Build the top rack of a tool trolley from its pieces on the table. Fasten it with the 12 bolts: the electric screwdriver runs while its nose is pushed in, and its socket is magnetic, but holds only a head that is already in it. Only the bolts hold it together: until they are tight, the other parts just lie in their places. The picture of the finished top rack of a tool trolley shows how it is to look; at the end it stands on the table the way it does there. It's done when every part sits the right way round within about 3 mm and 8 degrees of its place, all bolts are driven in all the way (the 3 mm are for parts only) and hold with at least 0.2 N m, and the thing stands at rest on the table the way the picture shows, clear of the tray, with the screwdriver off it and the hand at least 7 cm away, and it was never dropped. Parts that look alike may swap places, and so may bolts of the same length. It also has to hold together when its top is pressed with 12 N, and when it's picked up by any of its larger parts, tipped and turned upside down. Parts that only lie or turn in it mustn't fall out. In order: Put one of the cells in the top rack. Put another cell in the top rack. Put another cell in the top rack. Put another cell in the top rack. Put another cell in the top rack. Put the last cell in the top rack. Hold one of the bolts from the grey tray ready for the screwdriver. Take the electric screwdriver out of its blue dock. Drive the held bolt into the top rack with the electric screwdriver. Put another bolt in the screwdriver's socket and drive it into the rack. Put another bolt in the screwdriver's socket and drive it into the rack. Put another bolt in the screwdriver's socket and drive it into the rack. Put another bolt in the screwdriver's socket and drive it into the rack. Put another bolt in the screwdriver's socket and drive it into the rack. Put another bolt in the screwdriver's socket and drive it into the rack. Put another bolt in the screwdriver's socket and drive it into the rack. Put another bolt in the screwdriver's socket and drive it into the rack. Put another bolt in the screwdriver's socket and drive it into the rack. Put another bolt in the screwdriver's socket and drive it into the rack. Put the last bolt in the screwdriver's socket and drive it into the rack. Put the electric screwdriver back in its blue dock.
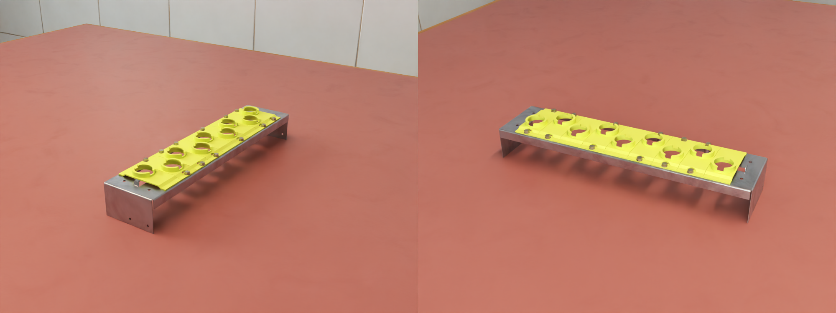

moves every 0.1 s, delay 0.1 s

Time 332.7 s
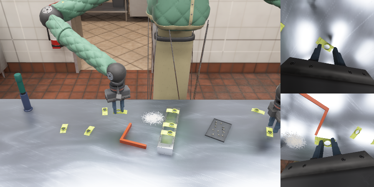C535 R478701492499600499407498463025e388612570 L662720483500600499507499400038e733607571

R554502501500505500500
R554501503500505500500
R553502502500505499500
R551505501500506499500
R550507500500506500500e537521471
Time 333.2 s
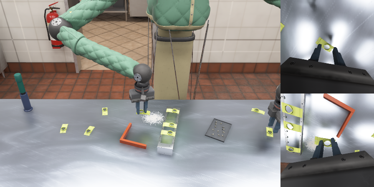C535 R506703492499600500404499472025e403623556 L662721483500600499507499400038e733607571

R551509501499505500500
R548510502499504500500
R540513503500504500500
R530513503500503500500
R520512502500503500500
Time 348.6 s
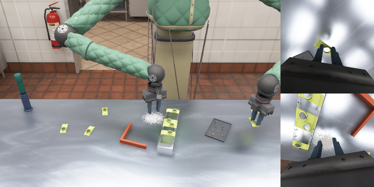C535 R511707502498600499411498455035e400622559 L635711487500600499545499411025e726613562

R456500519500483500500 L448489509501479500500
R456501520500483500500 L448490509500479500500
R456503521501483500500 L448492510500479500500
R454503520500483500505 L446491509500479500500e468520475
R454504520500483500500 L446493510500479500500
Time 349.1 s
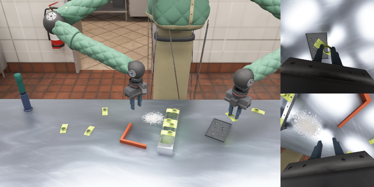C535 R488708512499600499429498430035e385612575 L608706491500600500574500433025e713621551

R452506521500483500500 L446494509500479500500
R452507522501483500500e480478530 L446495509500479500500
R456508521500484500500 L449497508500479500500
R459510520500484500500 L449499508499479500500e459523480
R462514519500484500500 L448500508499479500500
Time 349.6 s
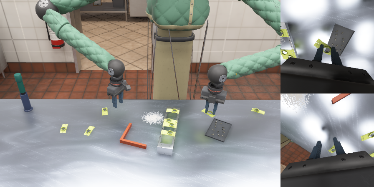C535 R464712522499600498453498412040e374600593 L580704495501600501594500465025e694633541

R467516516500486500500 L449499507500480501500
R474515512500490500503 L450502507500480501500
R482512509500493500500 L451506507500480500500e453523488
R490508505500496500500 L453509508500481500500
R496504502500498500496 L460510506499483500500
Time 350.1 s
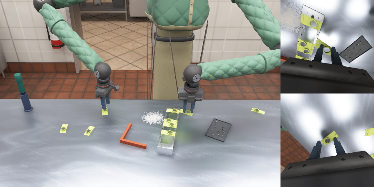C535 R450720528500600499471499404043e371597601 L553706499500600501600500501025e672645535

L468511506499486501500
R501499501500500501500 L478510505499491501500
L488507504500495500500
L494504502500498500500
hold
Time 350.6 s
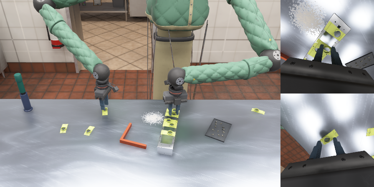C535 R449721528500600499472499404039e371598600 L540711501500600501598500519025e662651535

L500500501
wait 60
L501499501
R502501502 L502501501
R502504502 L503503502
R503508502 L503506502e498500499
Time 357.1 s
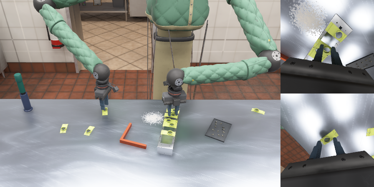C535 R449722528500600499472499404039e371598600 L540713501500600501598500519025e662652535

R503510502 L502506502
R502509502e504505492 L502504500
R501506501 L501503500
R501503500
R501502501 L500500501
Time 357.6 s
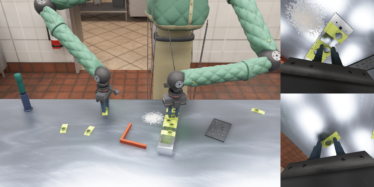C535 R450727529500600499472499404039e372600598 L541716501500600501598500519025e662652536

hold
R500499501499500500481 L501498500
hold
R501499501
R500500500500500500500
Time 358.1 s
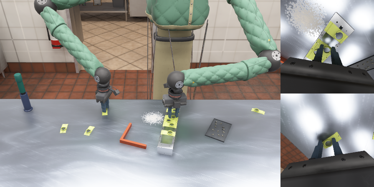C535 R450727529500600498472498404025e372600599 L541716501500600501598500519025e662652536

R501500500
hold
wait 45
L501499502
hold
hold
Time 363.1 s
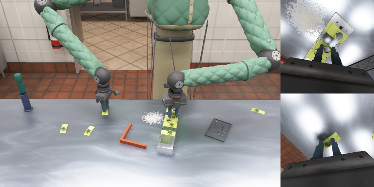C535 R450727529500600498472498404025e372600598 L541716501500600501598500519025e662652536

hold
L500499500
hold
hold
L501499501
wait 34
L501499500
hold
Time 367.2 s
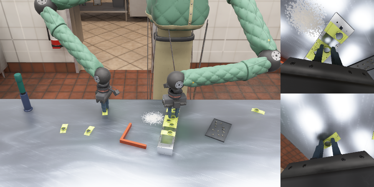C535 R450727529500600498472498404025e372600598 L540716501500600501598500519025e662652536

hold
L500499500
hold
hold
hold
L501499501
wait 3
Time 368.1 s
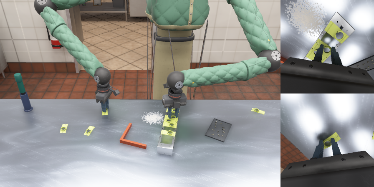C535 R450727529500600498472498404025e372600598 L540716500500600501598500519025e662652536

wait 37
L501499501500500500514
L501499501500500500508
hold
hold
hold
hold
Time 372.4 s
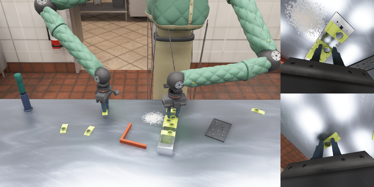C535 R450727529500600498472498404025e372600598 L540716500500600501598500519033e662652536

R501499501
R501497501 L500497501
R503494500 L502494501
R506488497500498500500 L506489502500501500500
R512482492500495500500 L514486504500503500500
R521476484500491500500 L525483506500506500500
R529475478500488500500 L535482508500508500500
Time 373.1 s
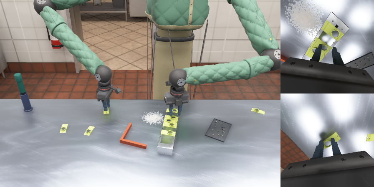C535 R454721525500600498478498402025e373600596 L545711502500600501599500515033e667649536

R536476473500484500500 L542482510500511500500e538483505
R539480471500482500500e517510461 L546485513500513500500
R541483470500482500500 L549489513500513500500
R541485470500482501500 L549493513500513500504
R542487470500482500500 L550495513500513500500
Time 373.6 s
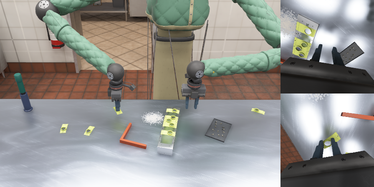C535 R474712510500600499508499400025e381604578 L569705507500600500600500493033e690640543

R541489469500482500500 L548496513500513500500e540479517
R542490467499482500500 L550497513501513500500
R543491467499482500500e533508454 L550498512501513500500
R543493466499482500500 L552499512500513500500
R543494467500482500500 L551500513500513500500
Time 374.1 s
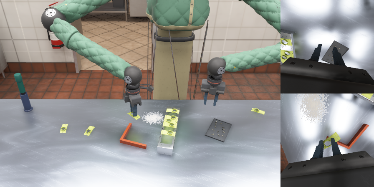C535 R495707493501600499540498408025e395608557 L594704513500600500596500471037e712629555

R542496469500482500500 L549502514500513500503
R542497469500482500500 L548503513500513500500
R543500468499482500500 L549504513500513500500e531476526
R541503470499483500500e543506462 L548504512500513500496
R539506471500483500500 L550505512500513499500
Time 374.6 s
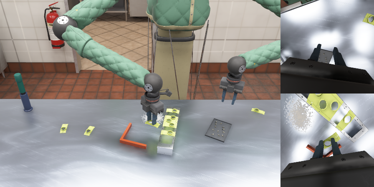C535 R516708476501600499566499425025e414612539 L619706519500600500586500449040e730617570

R535507473500485500500 L551506512500513499497
R525511481499489500500 L549509512500513500500
R516510487499492500500 L547509511500513500500
R507507493 L545510512500513500500
R503503497500498499500 L544513513500513499500
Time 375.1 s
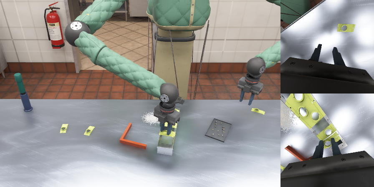C535 R529713466501600500579499439025e427614529 L644711525500600500572500430037e742605588

R500501499 L542516512500512499500
L534515509500510500500
L527514506500507500500e504493507
L517511504500505500500
L509507503
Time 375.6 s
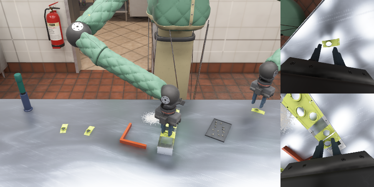C535 R529713466501600500580499439025e428615529 L660719528500600500560500420037e746600596

L504503502
hold
L499499501
L499499501
hold
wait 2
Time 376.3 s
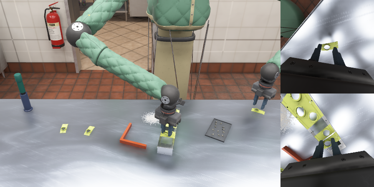C535 R529713466501600500579499439025e428615529 L662721529500600500559500419037e746600597

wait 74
R499499501
R498501500
R498503500
R498505500
R498505500500500499500
R499504500
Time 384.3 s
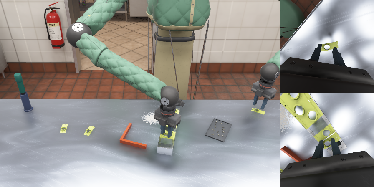C535 R529716465502600500579499439025e428616529 L662721529500600500559500419037e746600597

R499502500
R500501501
hold
R500499502
hold
hold
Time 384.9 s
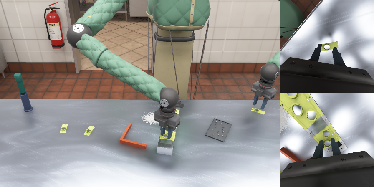C535 R529717465502600500579498439025e428617529 L662721529500600500559500419037e746600597

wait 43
R499498501500500500515
R499498501500500500508
hold
hold
hold
R499497501
R497494501500501500500
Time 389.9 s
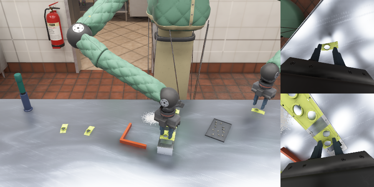C535 R529716465502600500580498439033e428616529 L662721529500600500559500419037e746600597

R492489502500502500500
R485486504500503500500
R474484507500505500500
R464485509500508500500
R455488510500510500500
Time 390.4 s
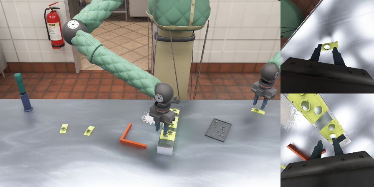C535 R519710467502600500575499433033e419612534 L662721529500600500559500419037e746600597

R450491511500511500504
R448494512500512500500
R448495512500512500500
R449498512500512500500
R450500511500512500505e476492524
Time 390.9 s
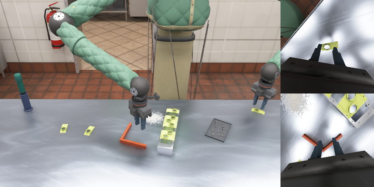C535 R496707472502600499561498421033e404609546 L662720529500600500559500419037e746600597

R450501511500512500505
R450502510500512500500
R450504509500512500500
R448506510500512501500
R449507511500512501500
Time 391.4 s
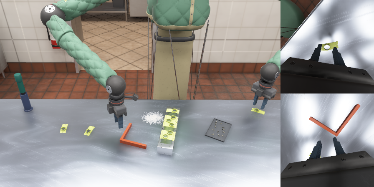C535 R468709478501600499540499409038e389604564 L662720529500600500559500419037e746600597

R449509511500512500500
R450510511500512500500e487495520
R452511511500512500500
R456513509500511500500
R464515508500509500500
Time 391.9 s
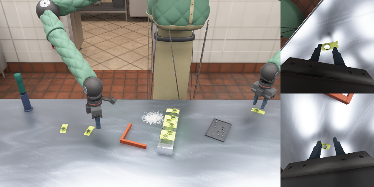C535 R443715483501600499520499402038e381601577 L662720529500600500559500419037e746600597

R472515507500507500500
R482512505500505500500
R491508502
R496504501500501501500
hold
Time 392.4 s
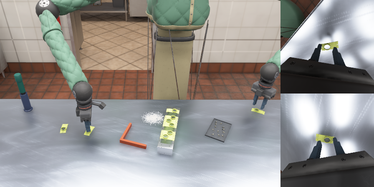C535 R434721485501600499513499401038e379602580 L662720529501600500559500419037e746600597

hold
hold
hold
hold
R500499501
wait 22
R501500501
R501502501
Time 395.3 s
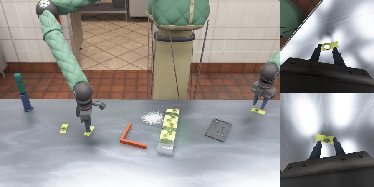C535 R434722485500600499513499401038e380602579 L662720529500600500559500419037e746600597

R502506502
R502509502
R501509502
R500507501
R499504501
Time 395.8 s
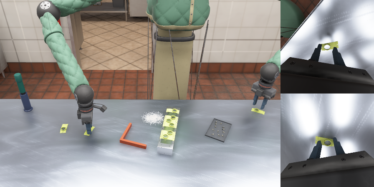C535 R435726485500600499513499401038e381604579 L662720529500600500559500419037e746600597

R500502501
hold
R500500501500500500481
hold
hold
